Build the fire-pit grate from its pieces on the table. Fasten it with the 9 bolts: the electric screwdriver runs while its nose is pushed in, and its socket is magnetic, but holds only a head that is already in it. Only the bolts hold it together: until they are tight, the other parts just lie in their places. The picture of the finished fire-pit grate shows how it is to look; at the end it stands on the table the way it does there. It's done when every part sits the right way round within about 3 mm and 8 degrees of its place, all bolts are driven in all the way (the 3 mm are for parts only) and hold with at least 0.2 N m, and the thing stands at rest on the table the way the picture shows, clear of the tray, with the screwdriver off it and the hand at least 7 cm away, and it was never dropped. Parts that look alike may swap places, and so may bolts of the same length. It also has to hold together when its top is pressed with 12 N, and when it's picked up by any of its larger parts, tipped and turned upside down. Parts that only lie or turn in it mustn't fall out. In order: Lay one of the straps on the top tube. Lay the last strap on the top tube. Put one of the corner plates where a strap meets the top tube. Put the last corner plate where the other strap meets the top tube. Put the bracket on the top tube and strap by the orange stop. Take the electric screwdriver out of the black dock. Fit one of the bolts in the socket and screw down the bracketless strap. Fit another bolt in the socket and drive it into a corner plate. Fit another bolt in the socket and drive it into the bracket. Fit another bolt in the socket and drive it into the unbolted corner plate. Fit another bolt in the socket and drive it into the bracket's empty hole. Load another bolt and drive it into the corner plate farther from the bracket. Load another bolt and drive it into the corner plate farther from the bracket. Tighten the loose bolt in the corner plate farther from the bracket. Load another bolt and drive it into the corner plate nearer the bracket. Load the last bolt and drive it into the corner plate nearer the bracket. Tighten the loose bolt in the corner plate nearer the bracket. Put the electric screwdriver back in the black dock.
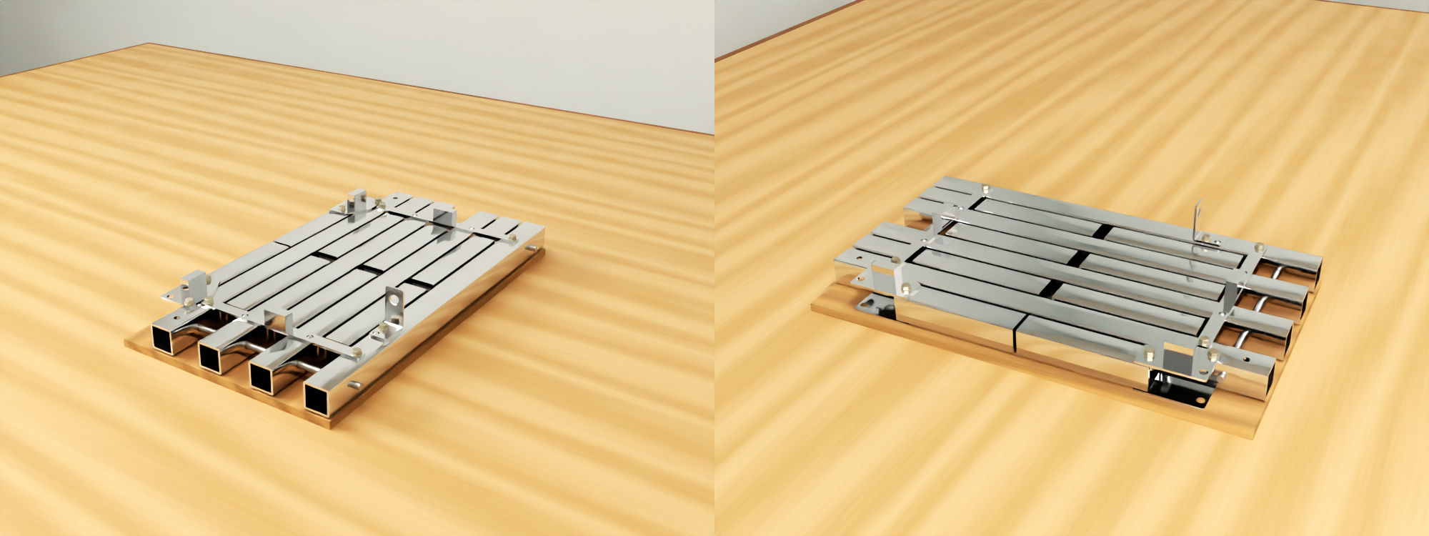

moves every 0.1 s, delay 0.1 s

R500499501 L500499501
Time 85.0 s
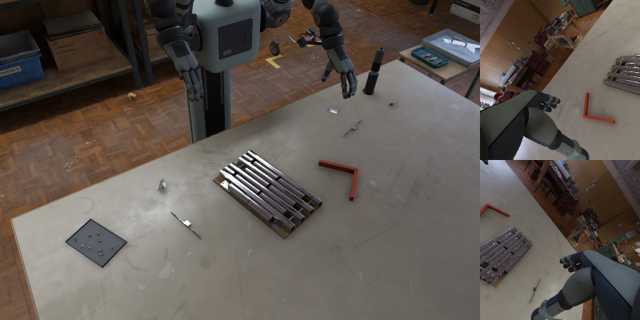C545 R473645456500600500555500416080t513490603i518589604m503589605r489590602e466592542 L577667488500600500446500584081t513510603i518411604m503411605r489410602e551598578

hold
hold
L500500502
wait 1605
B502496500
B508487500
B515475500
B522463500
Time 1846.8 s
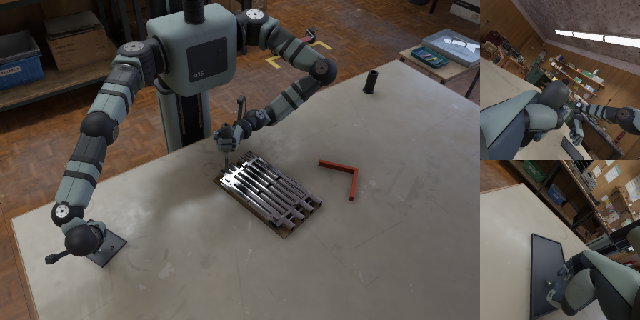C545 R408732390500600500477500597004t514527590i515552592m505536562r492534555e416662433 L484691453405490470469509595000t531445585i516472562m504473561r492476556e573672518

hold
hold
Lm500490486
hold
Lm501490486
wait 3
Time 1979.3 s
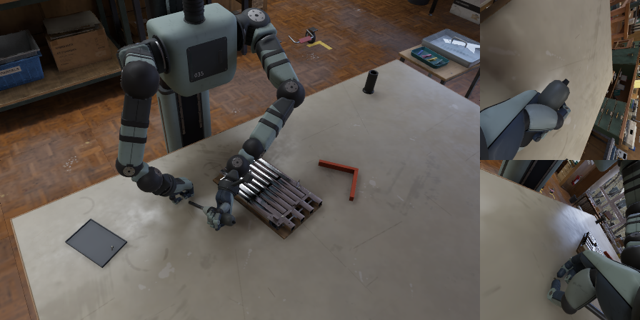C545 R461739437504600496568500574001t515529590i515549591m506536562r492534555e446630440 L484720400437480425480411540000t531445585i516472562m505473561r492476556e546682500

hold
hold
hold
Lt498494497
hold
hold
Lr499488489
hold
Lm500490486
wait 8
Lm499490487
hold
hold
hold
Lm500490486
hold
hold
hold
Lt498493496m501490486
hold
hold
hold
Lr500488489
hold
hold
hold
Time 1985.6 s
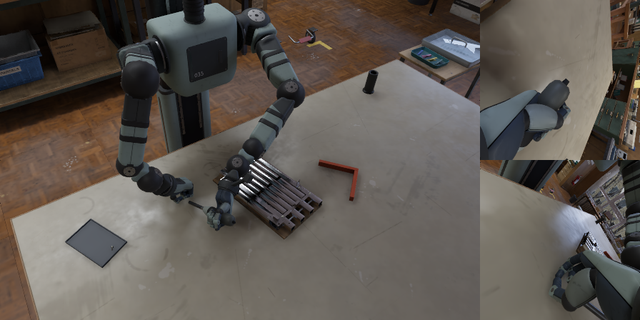C545 R461739437504600496568500574000t515534590i517545591m506537554r492534549e446630440 L484720400437480425480411540000t531445585i516472562m505473561r493476556e546682500

Rr500501499
Rr500501499
hold
Rr500501499
hold
hold
hold
Lt498494497
hold
hold
Lt498494496
Li501492483
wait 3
Lm499490486
hold
hold
Lm500490486
hold
hold
Lt497494497
Li502492483
hold
Ri500496497
Lm501490486
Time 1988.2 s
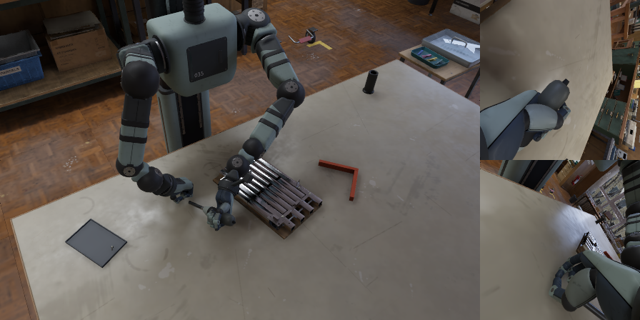C545 R461739437504600496568500574000t515534590i516545591m506537553r492536547e446630440 L484720400437480425480411540000t531445586i516472562m504473561r493476556e546682500

Lr499488489
hold
hold
Lt498494496
hold
Lm500490486
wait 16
Rt500503499
Lt497494496
hold
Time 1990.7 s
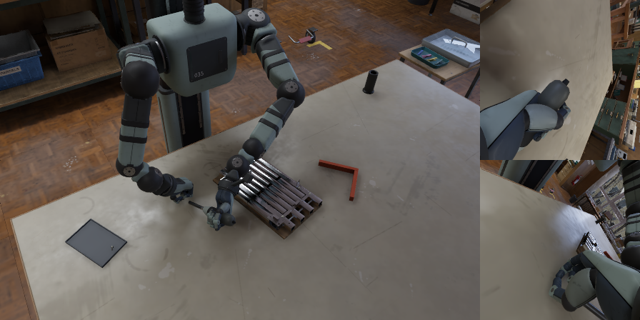C545 R461739437504600496568500574000t515534590i516545591m506537553r492536547e446630440 L484720400437480425480411540000t531445586i516472562m505473561r493476556e546682500

hold
Lm499490486
Ri501495497
Li502492482
hold
hold
Lm500490486
hold
Lt498495497
hold
Lm501490487
hold
hold
Lm500490486
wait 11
L499499503
L496500507
L493502510
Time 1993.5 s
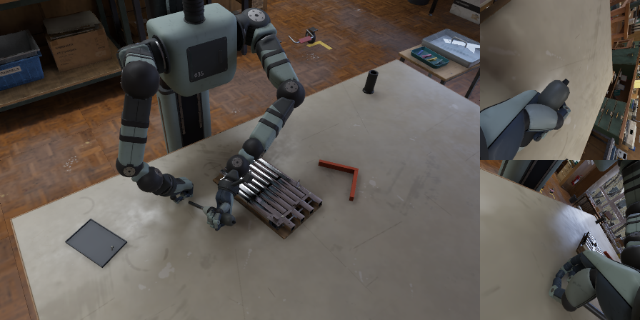C545 R461739437504600496568500574000t515534590i516544591m506537553r492536547e446630440 L484720401437480425480411540000t531445585i516472562m505473561r493476556e546682501

L490503510
L490503509
L492502507
L494502506
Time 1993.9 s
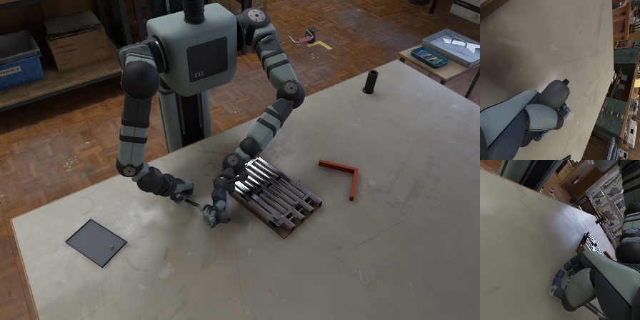C545 R461739437504600496568500574000t515534590i516544591m506537553r492536547e446630440 L480722404437480425480411540000t531445585i516472562m505473561r493476556e546684501

L495501506
L496500506
L496500506
L495500506t498494497
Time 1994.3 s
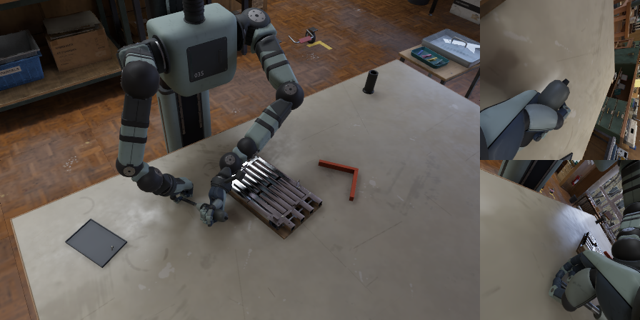C545 R461739438504600496568500574000t515534590i516544591m506537553r492536547e446629440 L478723406437480425480411541000t531445585i516472562m505473561r493476556e546684501

L493500507
L493500507
L493499507
L494499506
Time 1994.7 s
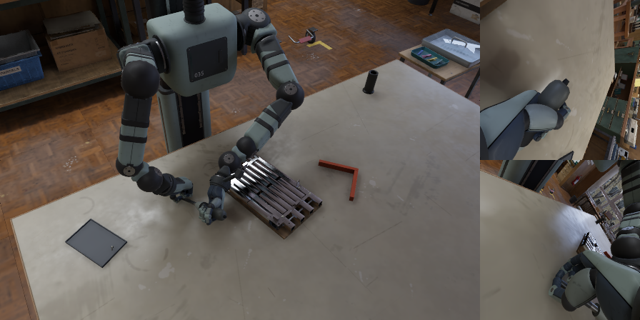C545 R461739438504600496568500574000t516534590i516544591m506537553r492536547e446630440 L477723407437480425480411541000t531446586i516472562m505473561r493476556e546684501

L495499505
Rt498503499
L496501504m500491485
L496503504i502492483
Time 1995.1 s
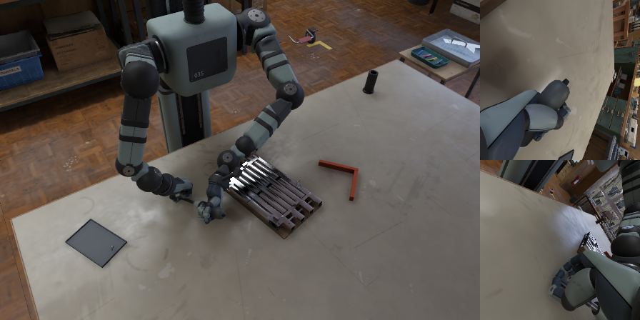C545 R460739438504600496568500574000t516534590i516544591m506537553r492536547e446630440 L477722407437480425479411541000t531446586i516472562m505473561r493476557e546684501

hold
L496503504
Lt498493496
L497501503
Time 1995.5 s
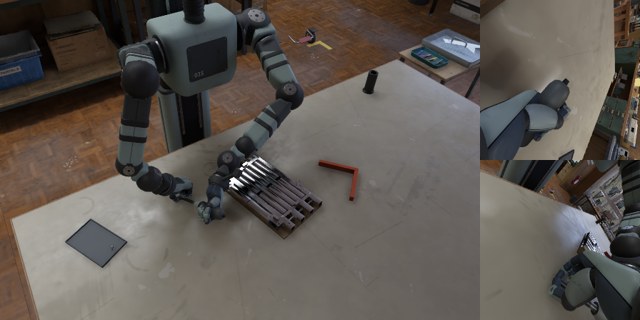C545 R460739438504600496568500574000t516534591i516544591m506537553r492536547e446630440 L476723407437480425480411541000t531445586i516472562m505473561r493476556e545684501

L500500501
Rt499502499i501498499 L503499498
Rt500501500i500499500 L505499496
Rt500499500i500501500 L507497495
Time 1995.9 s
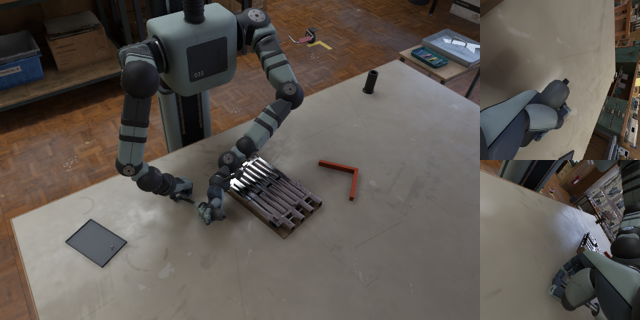C545 R461739438504600495568500574000t516534591i516544591m506537553r492536547e446629440 L478723406437480425480411540000t531445586i517472562m505473561r493476556e545684501

L511495492
Rt501498500i500501500 L514492490t497493495
Rt500497500i499503500m500500502r500499502 L512491491
Rt500497500 L510492493
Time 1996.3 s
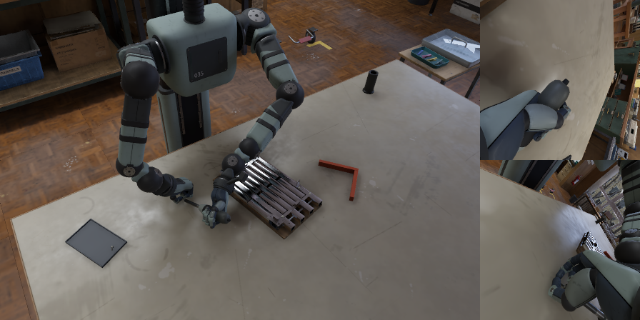C545 R461739437504600496568500574000t516533591i516545591m506537553r492536547e446630440 L482721402437480425480411540000t531445586i517472562m505473561r493476556e546682501

Ri499503500
Ri500502500m500500502r500499502
Rt499499500m500501503r500499504 Li501492483
Rm500500505r500499505 Lt497494496
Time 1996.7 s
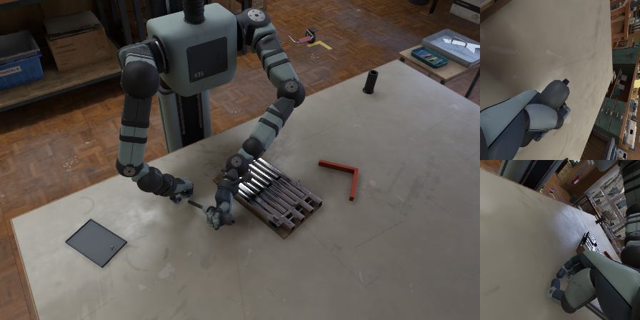C545 R461739437504600496568500574000t516530591i515548591m506537556r492535550e446630440 L484720401437480425480411540000t531445585i516472562m505473561r493476556e546682500

hold
Rm499499504r500500503
Ri500501501
Lt498495497
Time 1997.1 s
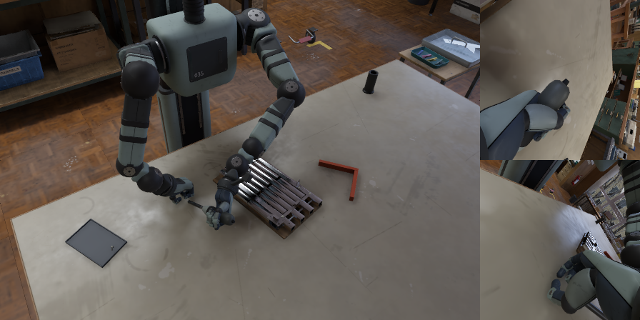C545 R461739437504600496568500574001t515530591i516549591m505537562r492534555e446630440 L483720401437480425480411540000t531445585i516472562m505473561r493476556e546682500

Rm500500501
Lm500490486
Ri499500500
hold
hold
hold
hold
Ri500501501
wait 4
Li502492482
Ri499501500
hold
hold
hold
Lr498489489
hold
hold
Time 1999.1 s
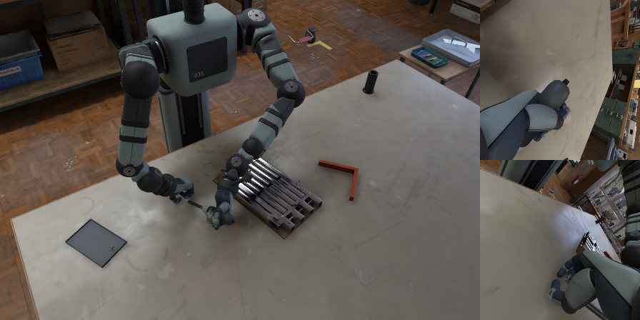C545 R461739437504600496568500574001t515530591i515550591m505537562r492534555e446630440 L483720401437480425480411540000t531445585i516472562m505473561r492476556e546682500

hold
Ri499500501
Lt497494497
hold
hold
Lr499488489
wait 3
Lr499488489
hold
Lt498494496
Ri499501500
hold
hold
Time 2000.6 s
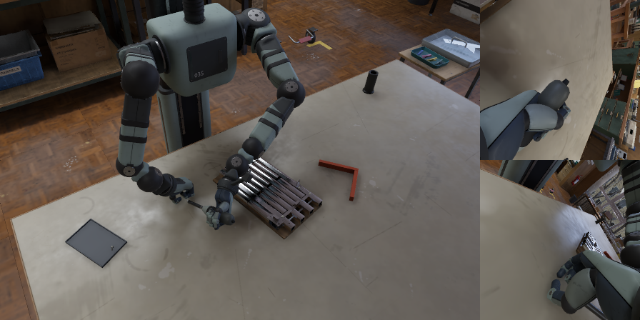C545 R461739437504600496568500574001t515530591i515550592m505537562r492534555e446629440 L483720401437480425480411540000t531445585i516472562m505473561r493476556e546682500

hold
hold
Lr500488488
hold
Li502492483
hold
hold
hold
Ri499500501 Lr499488489
Lt498493496
hold
Lr498489489
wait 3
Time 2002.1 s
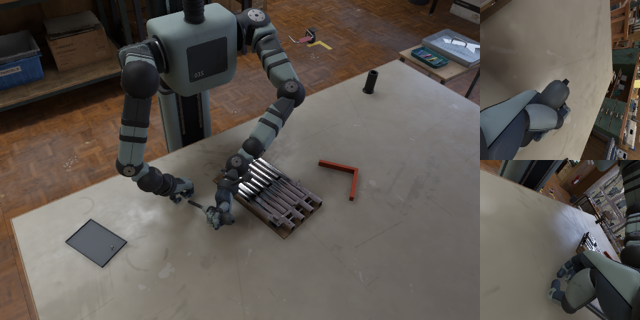C545 R461739437504600496568500574001t515530591i515549592m505537562r492534555e446629440 L483720401437480425480411540000t531445585i516472562m505473561r492476556e546682500

hold
Lm500490487
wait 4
Lt497494496
Lm500490486
hold
Ri500501500
hold
hold
hold
Ri499501500
Lr499488489
hold
hold
hold
Ri500500501
hold
Li501492482
hold
hold
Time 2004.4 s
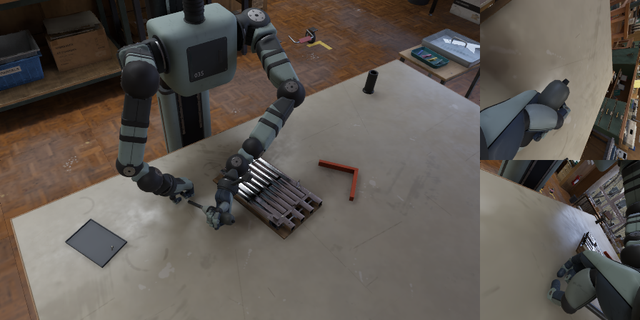C545 R461739437504600496568500574001t515530591i515550592m505537562r492534555e446629440 L484720401437480425480411540000t530445585i516472562m505473561r493476556e546682500

hold
hold
Ri499500501
hold
Lr500489488
hold
hold
Ri499500500
hold
Li502492482
Lr499488489
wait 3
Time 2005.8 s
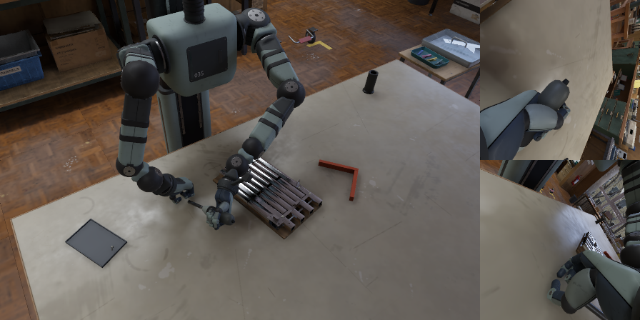C545 R461739437504600496568500574001t515530591i515550592m505537562r492534555e446629440 L483720401437480425480411540000t531445585i516472562m505473561r493476556e546682500

Lm500491485
Lr498489488
Lt498494497
hold
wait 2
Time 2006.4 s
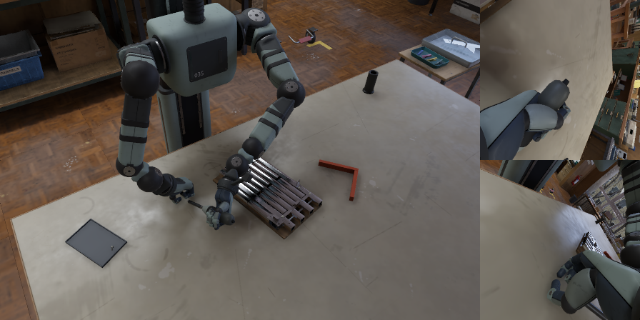C545 R461739437504600496568500574001t515529591i515550592m505537562r492534555e446629440 L483720401437480425480411540000t531445586i516472562m505473561r492476556e546682500

Ri500499500 Lm500490486r499488489
Ri500499499
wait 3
Ri500501501
hold
Li502492483
hold
hold
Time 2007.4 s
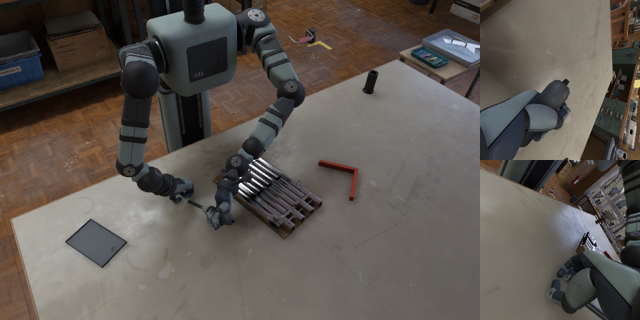C545 R461739437504600496568500574001t515530591i515549592m505537562r492534555e446630440 L483720401437480425480411540000t531445586i516472562m505473561r493476556e546682500

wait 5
Ri499501501 Lt498493495
hold
hold
hold
hold
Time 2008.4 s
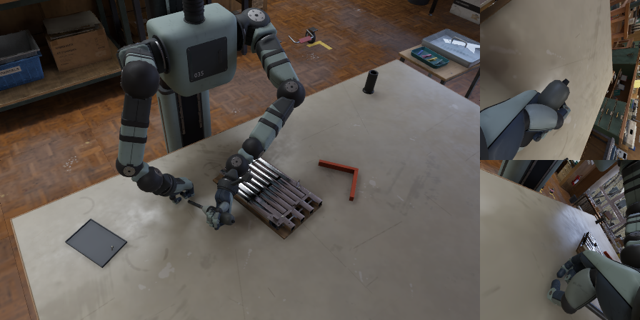C545 R461739437504600496568500574001t515530591i515550591m505537562r492534555e446629440 L483720401437480425480411540000t531445586i516472562m505473561r493476556e546682500

Lt497494496
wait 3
Lt498494497
Ri499501500
Lr500488489
hold
hold
Lr499488489
hold
Ri499501501
hold
hold
Lt497494497
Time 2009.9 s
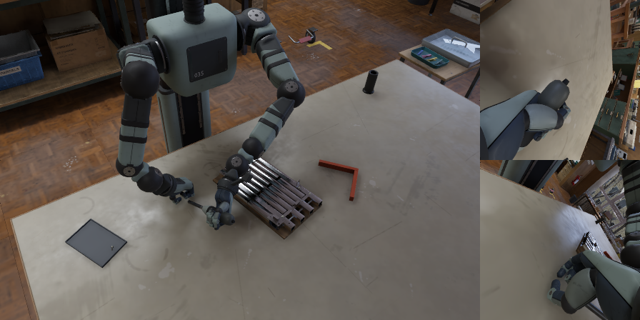C545 R461739437504600496568500574001t515530591i515550592m505537562r492534555e446629440 L483720401437480425480411540000t531445586i516472562m505473561r492476556e546682500

Lr498488489
hold
hold
Lt497494496
Lm500490487
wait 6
Lt498494496
Lm501490486
hold
Ri500500501
hold
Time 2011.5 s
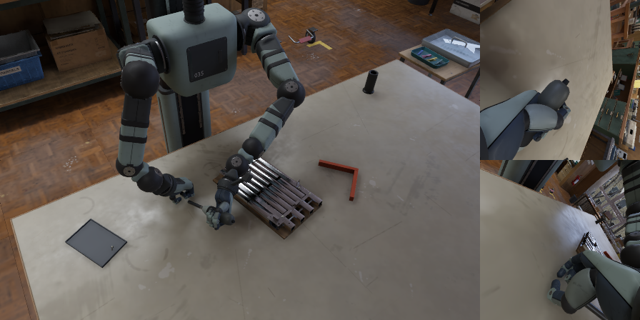C545 R461739437504600496568500574001t515530591i515549592m505537562r492534555e446629440 L483720401437480425480411540000t531445585i516472562m505473561r492476556e546682500

Lm500490486
hold
R500500501i499501500
hold
Lr499489488
hold
Li501492482
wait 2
Lm500490486
hold
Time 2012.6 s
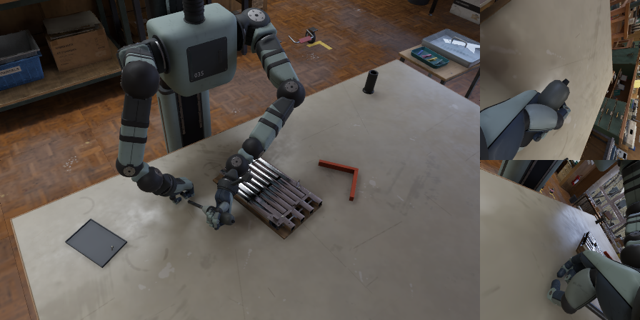C545 R461739437504600496568500574001t515530591i515550592m505537562r492534555e446630440 L483720401437480425480411540000t531445585i516472562m505473561r493476556e546682500

hold
hold
Li502492482
hold
Lm499490485
hold
Lt497494497
Lr500488489
Lm500490486
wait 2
Lr499488489
Ri500500501
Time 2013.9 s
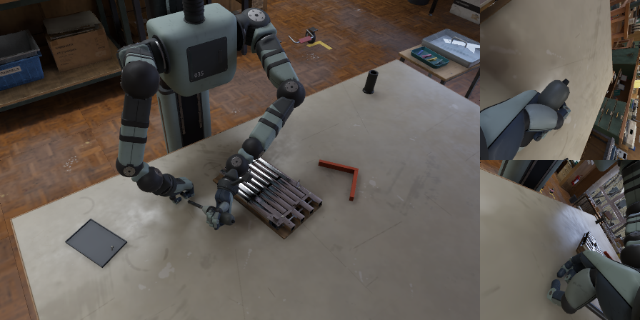C545 R461739437504600496568500574001t515530591i515550592m505537562r492534555e446630440 L483720401437480425480411540000t531445586i516472562m504473561r493476556e546682500

hold
Lt498494496m501490486
Ri499500501
Lr498488489
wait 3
Lm500490486
hold
Ri500501501
hold
hold
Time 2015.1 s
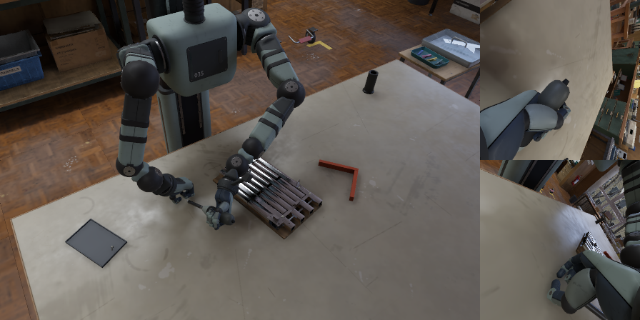C545 R461739437504600496568500574001t515530591i515550592m505537562r492534555e446629440 L483720401437480425480411540000t531445585i516472562m505473561r492476556e546682500

Ri499501500
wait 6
Lm499490486
hold
Lr499488489
hold
Lm500490486
hold
hold
hold
hold
Li502492483
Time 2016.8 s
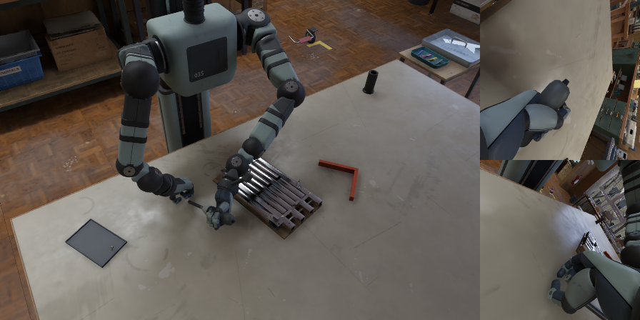C545 R461739437504600496568500574001t515530591i515550592m505537562r492534555e446630440 L483720401437480425480411540000t531445585i516472562m504473561r493476556e546682500

Lm501490486
hold
hold
hold
hold
hold
Lm500490486
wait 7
Lr499489488
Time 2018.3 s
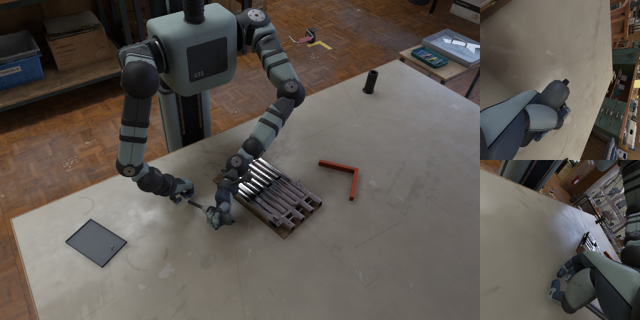C545 R461739437504600496568500574001t515530591i515550592m505537562r492534555e446630440 L483720401437480425480411540000t531445585i516472562m505473561r493476556e546682500

hold
hold
Ri500500501
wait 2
Lt497494497
Ri499501501 Lm499490486
hold
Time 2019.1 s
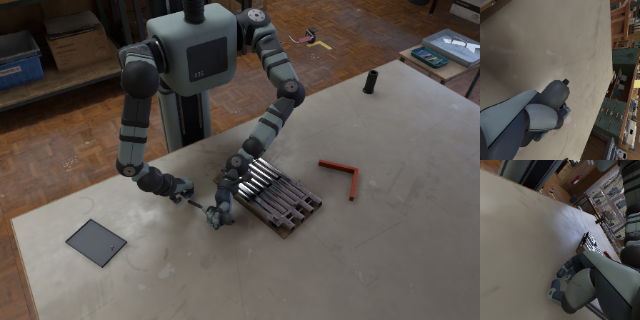C545 R461739437504600496568500574001t515530591i515549592m505537562r492534555e446629440 L483720401437480425480411540000t531445586i516472562m504473561r493476556e546682500

hold
Lm500490486
hold
Lr499488489
hold
hold
Li501492482
Lt498494496
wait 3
Lm501490486
hold
Ri500501500
hold
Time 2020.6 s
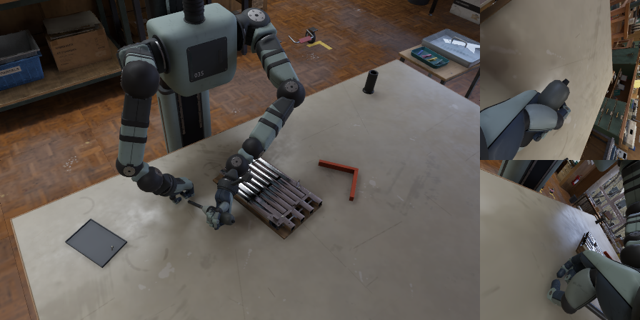C545 R461739437504600496568500574001t515530591i515550592m505537562r492534555e446629440 L483720401437480425480411540000t531445586i516472562m505473561r493476556e546682500

hold
hold
Li502492483m500490486
Ri499501501 Lt497494496
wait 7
Lt498494497
hold
hold
hold
hold
hold
hold
Lm499490486
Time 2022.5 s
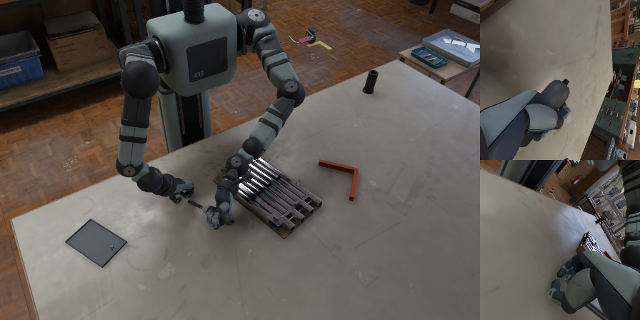C545 R461739437504600496568500574001t515530591i515550592m505537562r492534555e446630440 L483720401437480425480411540000t531445586i516472562m504473561r493476556e546682500

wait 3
Ri500500501
hold
L501498501m500490486
R499494500500502502500 L505493498
R497484498501506505500 L512485492499500499500
R494481494502513509500 L521476492494500494500m501490486
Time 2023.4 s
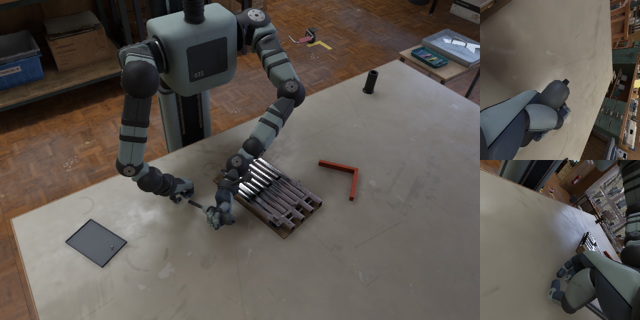C545 R461738437502600496569501572001t515530591i515550592m505537562r492534555e446627442 L485719400437480425480411541000t531445586i516472562m504473561r493476556e547680500

R490485490503519513500i500500499 L529470496487500487500
R487491486503522515500t500497500i500502499 L532469501483500482500
R486495484503524516500 L532471503481499479500t498494496
R487496485503526516500t500498500 L530474505480499478500
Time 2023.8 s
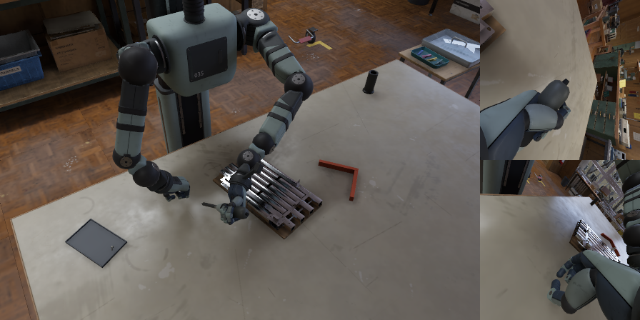C545 R455732431480598503587516548003t515528591i515551592m505537562r492534555e445622444 L498706398433479429460429559000t531445586i516472562m505473561r493476556e555673502

R488496487502527516500 L530475507480498478500
R489497487501527515500 L530476508481496477500
R490497487501527515500 L530476507482495477500
R490498488500528514500 L530476506483495478500r499488489
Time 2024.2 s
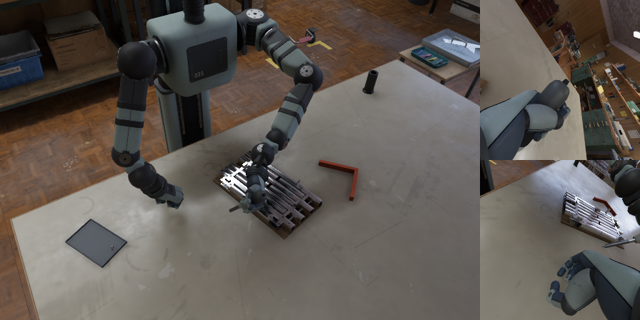C545 R450731426465592515593533517004t515527591i515551592m505537562r492534555e445620445 L509698401430482431441460571000t531445586i516472562m505473561r493476556e560667505

R489498488499528513500 L531475506484494478500i502492482
R489498488498528512500 L530476507487494480500
R489498488498528512500 L529478508489494483500m500490487
R490498489497529511500 L525488508491495488500
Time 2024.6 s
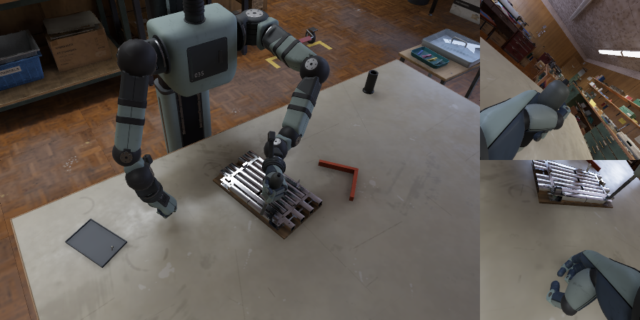C545 R445731421458585531584549479004t515527591i515552592m505537562r492534555e446619446 L522688403431489429429495570000t531445585i516472562m505473561r493476556e564662507

R489498489496529511500 L519501506494497492500
R489498490496529510500 L511510503497498495500
R488498490495529509500 L504512502499499498500
R488498490494529509500 L500509502
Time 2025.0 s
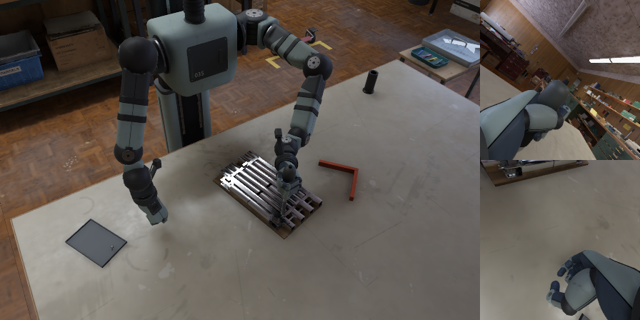C545 R440730415462581545556559442004t515527591i515552592m505537562r492534555e446618447 L529690404433491426426508566000t531445586i516472562m505473561r493476556e565664508

R488497491493529509500
R489497491493529508500 L500499501m499490486
R489497490492529507500
R488497489491529506500
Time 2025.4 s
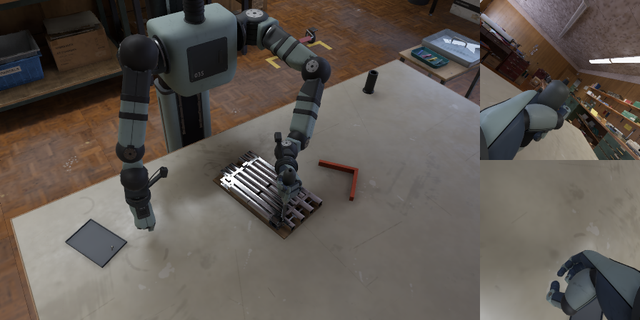C545 R436729412472581551524557422004t515527591i515552592m505537562r492534555e446617447 L529691404433490426426508566000t531445586i516472562m504473561r493476556e564665508

R488497490490528506500
R488498491489528506500 Lm500490486
R488497491489528506500
R487496491488528505500
